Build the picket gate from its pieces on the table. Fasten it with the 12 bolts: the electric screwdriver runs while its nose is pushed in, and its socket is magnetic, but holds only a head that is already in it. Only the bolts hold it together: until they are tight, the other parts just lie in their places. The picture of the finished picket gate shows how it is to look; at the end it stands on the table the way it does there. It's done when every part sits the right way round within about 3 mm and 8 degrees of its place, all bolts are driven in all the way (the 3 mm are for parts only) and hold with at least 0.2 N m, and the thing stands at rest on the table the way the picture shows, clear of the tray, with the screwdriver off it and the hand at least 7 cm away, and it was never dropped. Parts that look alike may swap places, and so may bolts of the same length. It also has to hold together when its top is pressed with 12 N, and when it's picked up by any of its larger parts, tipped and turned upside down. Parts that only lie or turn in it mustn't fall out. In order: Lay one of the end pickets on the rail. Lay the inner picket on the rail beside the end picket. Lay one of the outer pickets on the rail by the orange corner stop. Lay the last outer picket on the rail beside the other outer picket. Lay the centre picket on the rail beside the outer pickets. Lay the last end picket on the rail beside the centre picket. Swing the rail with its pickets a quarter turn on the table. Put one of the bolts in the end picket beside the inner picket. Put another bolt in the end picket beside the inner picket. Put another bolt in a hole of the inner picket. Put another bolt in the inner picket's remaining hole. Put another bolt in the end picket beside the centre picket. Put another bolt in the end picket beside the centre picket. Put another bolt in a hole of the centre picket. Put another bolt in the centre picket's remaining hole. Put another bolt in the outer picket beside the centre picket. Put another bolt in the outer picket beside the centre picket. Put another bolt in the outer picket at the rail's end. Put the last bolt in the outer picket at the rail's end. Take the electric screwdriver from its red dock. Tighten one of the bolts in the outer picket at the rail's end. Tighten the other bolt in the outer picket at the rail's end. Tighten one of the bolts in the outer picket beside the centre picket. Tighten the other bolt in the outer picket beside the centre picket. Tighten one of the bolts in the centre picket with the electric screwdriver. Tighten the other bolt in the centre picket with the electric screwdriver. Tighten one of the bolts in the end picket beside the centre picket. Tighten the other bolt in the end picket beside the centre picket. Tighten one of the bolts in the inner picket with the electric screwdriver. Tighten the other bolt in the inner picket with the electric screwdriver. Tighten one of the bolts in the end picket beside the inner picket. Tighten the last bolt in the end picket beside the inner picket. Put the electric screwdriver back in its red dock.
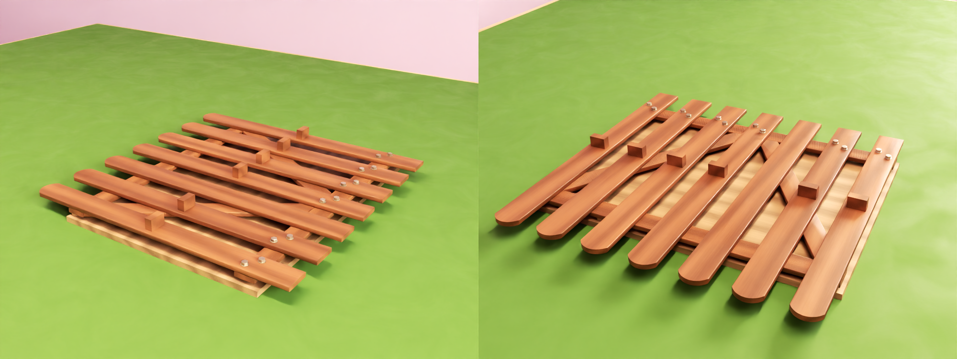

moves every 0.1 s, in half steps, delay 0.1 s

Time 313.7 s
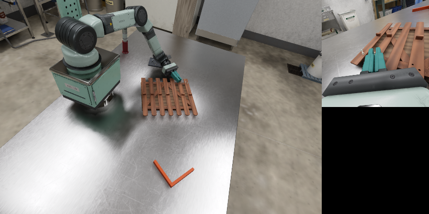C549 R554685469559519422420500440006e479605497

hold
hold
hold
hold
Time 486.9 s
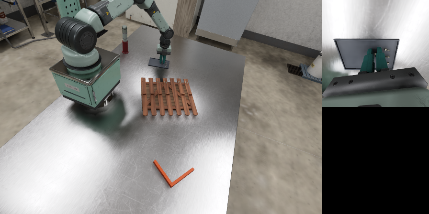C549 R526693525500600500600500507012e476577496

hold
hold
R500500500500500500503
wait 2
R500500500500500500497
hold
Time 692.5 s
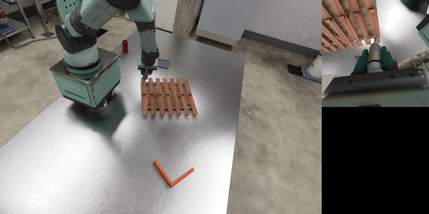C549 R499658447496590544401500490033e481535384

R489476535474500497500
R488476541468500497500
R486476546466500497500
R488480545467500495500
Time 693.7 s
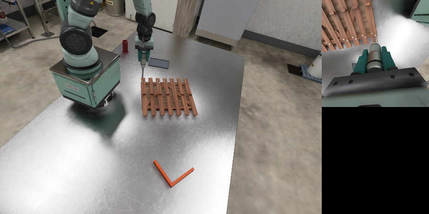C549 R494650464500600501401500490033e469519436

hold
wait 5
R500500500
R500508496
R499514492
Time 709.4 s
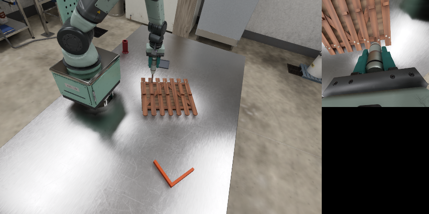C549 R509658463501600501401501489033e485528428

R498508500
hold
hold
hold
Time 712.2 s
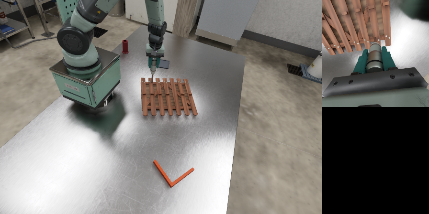C549 R509658463501600501401501489033e486529429

hold
hold
hold
hold
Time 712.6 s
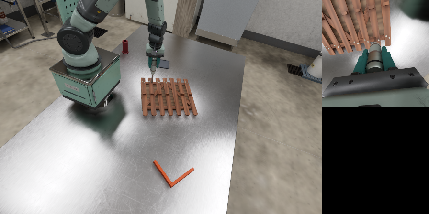C549 R509658463501600500401501489033e486529429

hold
Re498500518
hold
hold
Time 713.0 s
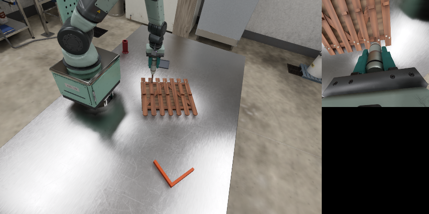C549 R509658463501600501401501489033e485528430

hold
hold
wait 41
R500502500
R500496498
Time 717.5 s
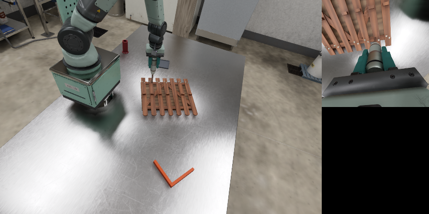C549 R509658463501600500401501489033e485528431

R501496494506500501500
R501500488512500501500
R502502480516502502500
R503502474522502502500
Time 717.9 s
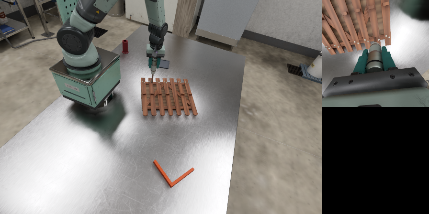C549 R509657461500600506401500489033e485528426

R503502472524500504500
R501502470524500502500
R501504470524500502500
R501506470524500504500
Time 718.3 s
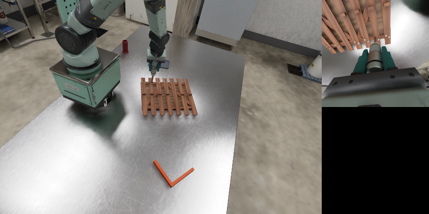C549 R510658455498597524401500489033e487531408

R503506472524500504500
R503506474522500502500
R502506480518500502500
R503504486516500500500
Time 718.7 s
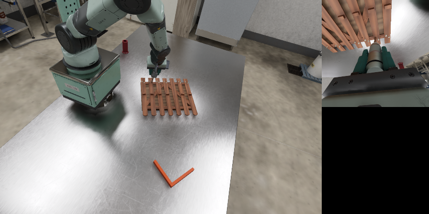C549 R510660449496591541401500489033e487540386

R501500492
R502494496
R500490500
R500488498
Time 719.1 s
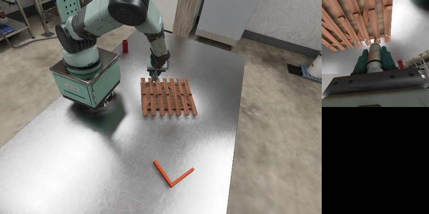C549 R511659448496589545401501489033e486544377

R500488502498500500500
R499486508494500501500
R496482517486500499500
R492478525480500498500
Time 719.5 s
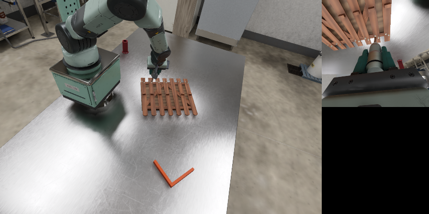C549 R510657449495590543401500490033e485542379

R491476535474500497500
R488476543468500497500
R486478546465500495500
R488480543467500495500
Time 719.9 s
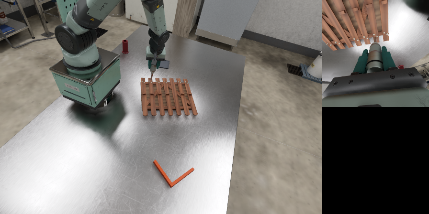C549 R508652457497597523401500489033e484529402

R490484537472500497500
R491490531478500498500
R494494521486500497500
R495498513492500499500
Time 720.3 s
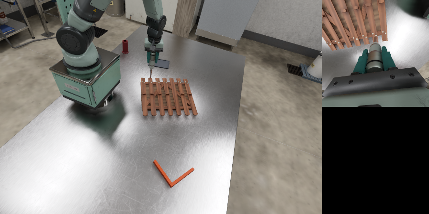C549 R506650464500600504401500489033e479524423

R499500506
R500500504498500500500
hold
hold
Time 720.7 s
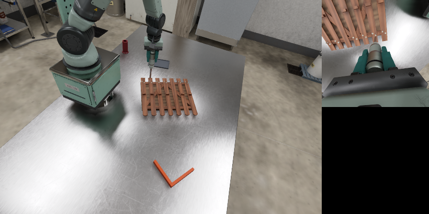C549 R506650465500600501401500489033e479524427

hold
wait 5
R500502498
R497508492
R495514490
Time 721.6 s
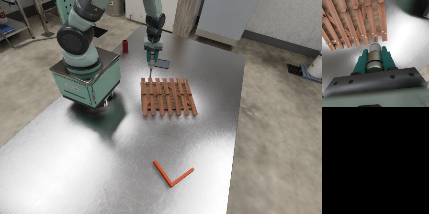C549 R506651465500600501401500489033e479524427

R497518494
R500522498
R500522500
R500520500
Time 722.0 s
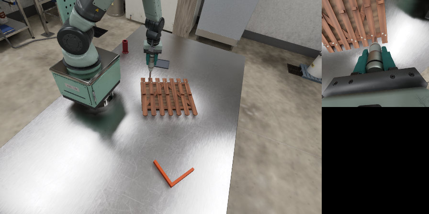C549 R505655464500600501401500489033e481525429

R498514502
R498510500
hold
hold
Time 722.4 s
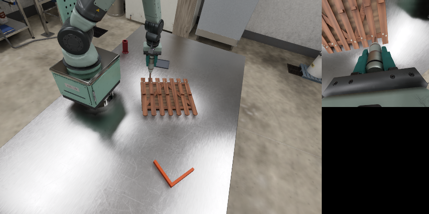C549 R505657464501600501401501489033e483527431

hold
hold
R498506498
R498508498
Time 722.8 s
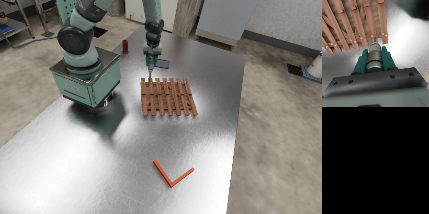C549 R505657464501600501401501489033e483527431

hold
hold
hold
hold
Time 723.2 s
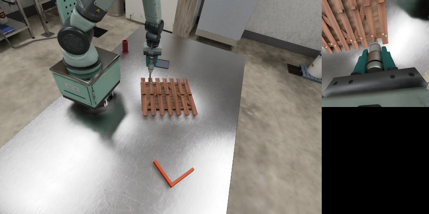C549 R505657464501600502401501489033e483527431

R498508498
hold
hold
hold
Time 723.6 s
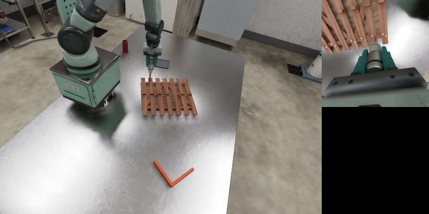C549 R505657464501600502401501489033e483527431

hold
hold
R498508498
hold
